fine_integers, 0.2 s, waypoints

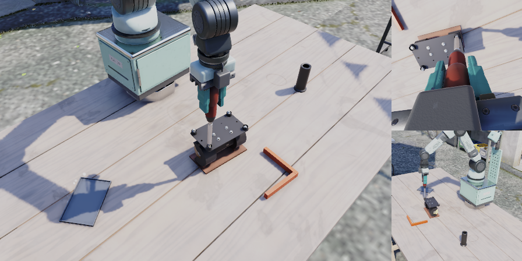R 450 -141 270, 0 0 -100, -21 -98 0, 35. Camera 879 -612 814, -51 49 -71, 70 71 -1
45029,-14147,27049,31211,-3248,37,3454

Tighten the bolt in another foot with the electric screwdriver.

44972,-14237,27008,31217,-3250,42,7
